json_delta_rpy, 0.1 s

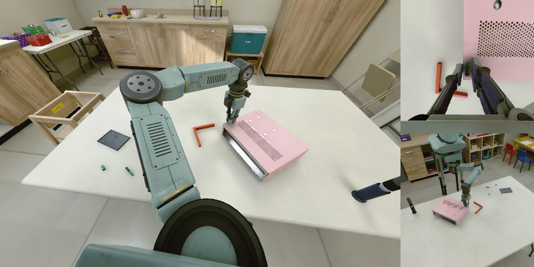R 751 -73 117, 0 0 -100, -80 -60 0, 18. Base. Camera 233 11 582, 65 9 -75, 13 -99 0

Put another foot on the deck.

{"arm": {"position": {"x": 0.0, "y": 0.0, "z": 3.0}, "grip": 0.19}}
